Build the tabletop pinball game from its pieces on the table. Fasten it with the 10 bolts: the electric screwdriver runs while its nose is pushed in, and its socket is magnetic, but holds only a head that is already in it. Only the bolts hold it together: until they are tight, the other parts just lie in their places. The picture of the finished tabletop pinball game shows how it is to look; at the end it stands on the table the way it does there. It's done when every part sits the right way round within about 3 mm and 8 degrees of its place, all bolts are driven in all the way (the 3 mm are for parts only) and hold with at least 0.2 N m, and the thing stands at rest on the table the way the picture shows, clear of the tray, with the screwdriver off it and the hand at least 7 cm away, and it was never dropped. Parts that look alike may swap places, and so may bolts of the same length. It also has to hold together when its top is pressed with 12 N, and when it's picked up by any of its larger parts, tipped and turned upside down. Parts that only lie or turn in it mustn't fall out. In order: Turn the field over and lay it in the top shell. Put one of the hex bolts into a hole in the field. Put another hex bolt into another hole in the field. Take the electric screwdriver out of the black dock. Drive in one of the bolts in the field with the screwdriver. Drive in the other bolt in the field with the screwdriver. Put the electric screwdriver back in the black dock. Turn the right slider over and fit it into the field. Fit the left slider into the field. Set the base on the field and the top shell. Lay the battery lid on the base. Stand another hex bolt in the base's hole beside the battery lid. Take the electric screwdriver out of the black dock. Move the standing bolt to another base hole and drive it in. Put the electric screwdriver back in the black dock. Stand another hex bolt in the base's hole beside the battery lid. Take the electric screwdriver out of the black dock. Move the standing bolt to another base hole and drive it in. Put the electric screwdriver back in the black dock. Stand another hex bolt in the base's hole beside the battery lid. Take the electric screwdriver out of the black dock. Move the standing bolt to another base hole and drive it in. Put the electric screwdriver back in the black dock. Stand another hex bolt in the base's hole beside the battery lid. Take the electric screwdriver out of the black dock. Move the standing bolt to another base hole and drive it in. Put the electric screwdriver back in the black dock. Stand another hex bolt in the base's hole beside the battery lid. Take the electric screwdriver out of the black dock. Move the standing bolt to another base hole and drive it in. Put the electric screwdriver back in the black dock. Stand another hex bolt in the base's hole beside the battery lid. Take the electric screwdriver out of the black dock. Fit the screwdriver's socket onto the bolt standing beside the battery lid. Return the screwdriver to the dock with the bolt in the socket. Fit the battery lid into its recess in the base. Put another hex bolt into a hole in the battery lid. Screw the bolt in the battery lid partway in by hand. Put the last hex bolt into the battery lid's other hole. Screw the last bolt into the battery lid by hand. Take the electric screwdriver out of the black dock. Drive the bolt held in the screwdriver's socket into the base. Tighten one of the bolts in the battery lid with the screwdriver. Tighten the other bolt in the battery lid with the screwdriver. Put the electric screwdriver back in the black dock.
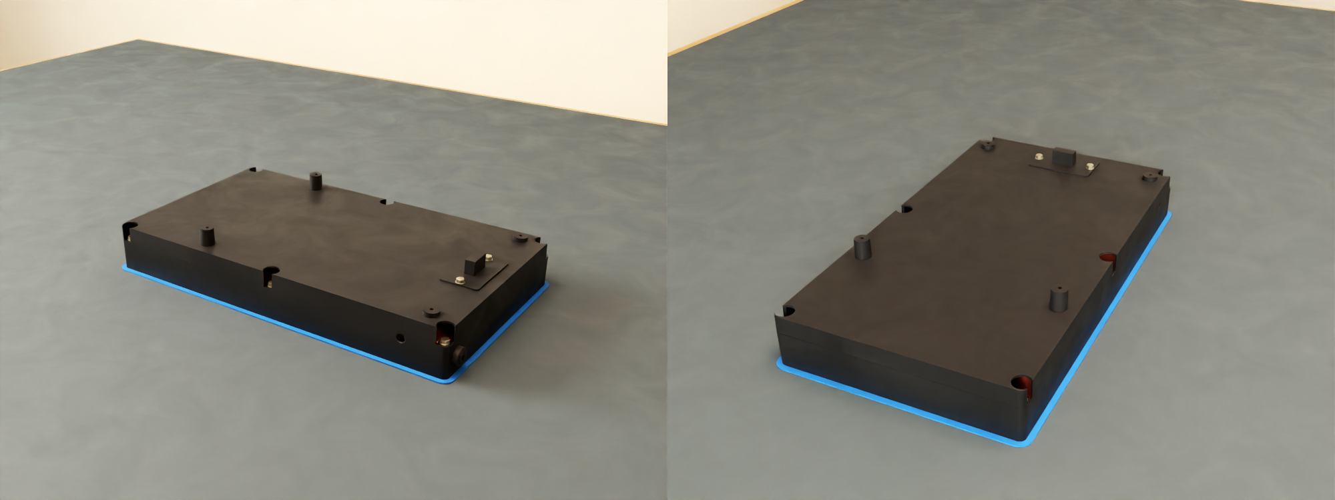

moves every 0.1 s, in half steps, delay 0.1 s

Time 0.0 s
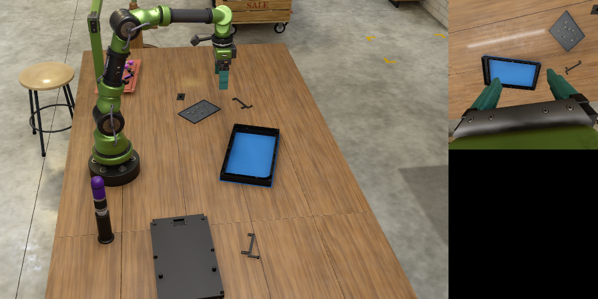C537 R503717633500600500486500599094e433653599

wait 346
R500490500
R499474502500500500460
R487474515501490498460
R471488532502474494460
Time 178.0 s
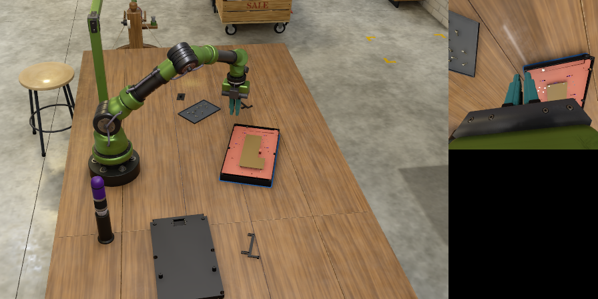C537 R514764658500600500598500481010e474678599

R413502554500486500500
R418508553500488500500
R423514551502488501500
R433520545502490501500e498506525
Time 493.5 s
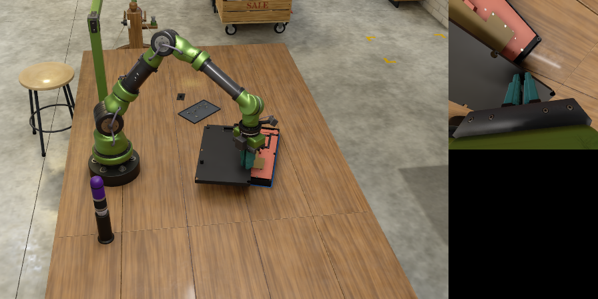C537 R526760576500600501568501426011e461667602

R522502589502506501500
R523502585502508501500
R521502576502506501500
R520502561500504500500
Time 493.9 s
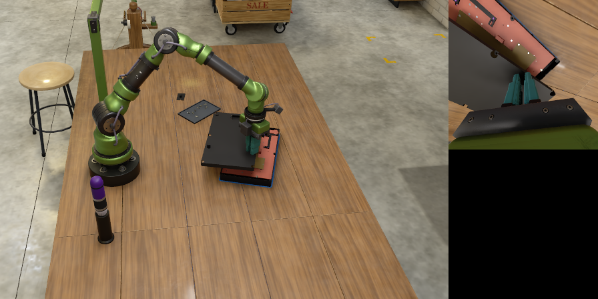C537 R531760596500600501563501423011e462669610

R515506545500504500500
R508514526
R503518511502500501500
R501510503
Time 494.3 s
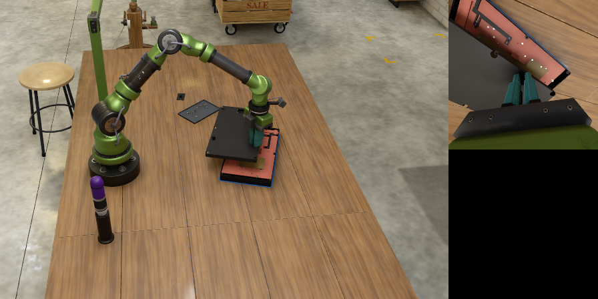C537 R534762606500600500561500421011e464672615

hold
hold
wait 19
R500500500
R509504492502502501500
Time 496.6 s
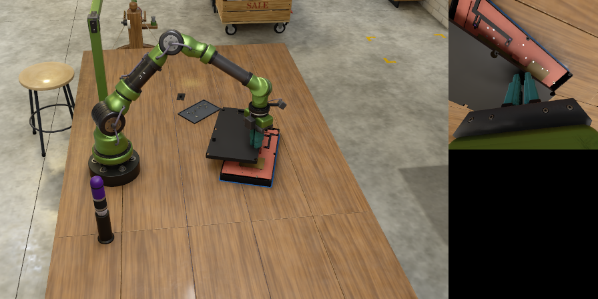C537 R534763606500600501561501421011e464673615

R523506482503502503500
R534508473505500504500
R541510465
R539514464
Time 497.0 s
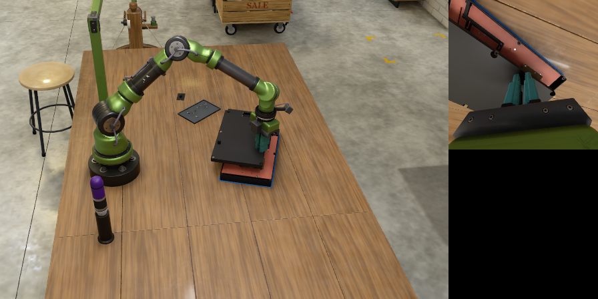C537 R539765602498600503561504421011e469677613

R533518469
R524518478
R513518487
R506516496499502497500
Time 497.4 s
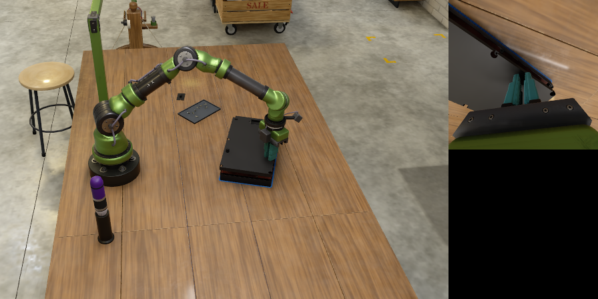C537 R546769596498600503561504421011e476683609

R503512499497500497500
R499508502
R499504502498500499500
R499502502
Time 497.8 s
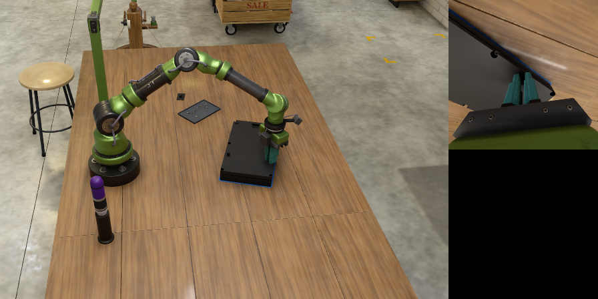C537 R546771596500600501561501421011e476684609

R499502502501500498500
hold
R497500501500500500500
R496500499
